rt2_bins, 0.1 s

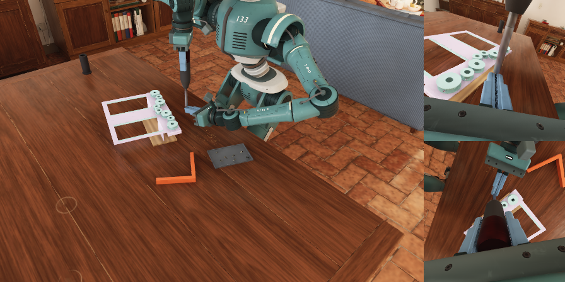R 410 74 1057, -1 0 -100, 73 68 -1, 38. L 406 86 872, 17 -96 -23, -98 -18 0, 2. Base. Camera 1015 897 1554, -52 -57 -64, -75 66 2

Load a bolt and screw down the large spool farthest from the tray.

0 128 128 128 128 128 128 191 127 127 128 128 128 128 217 128 128 128
